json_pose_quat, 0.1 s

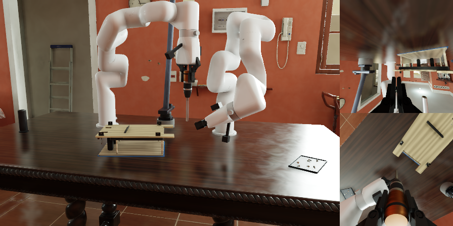R 387 186 315, 1 0 -100, -64 -77 0, 34. L 342 239 108, -30 -83 -46, 94 -35 1, 2. Camera 1505 368 386, -96 -22 -19, -22 97 1
{"right": {"position": [0.387, 0.186, 0.315], "rotation": [0.001, -0.940, 0.341, -0.004], "gripper": 0.034}, "left": {"position": [0.342, 0.239, 0.108], "rotation": [0.300, 0.703, 0.486, -0.424], "gripper": 0.002}}

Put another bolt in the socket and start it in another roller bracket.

{"right": {"position": [0.387, 0.186, 0.316], "gripper": 0.024}, "left": {"position": [0.339, 0.227, 0.109], "rotation": [0.308, 0.692, 0.486, -0.437], "gripper": 0.000}}
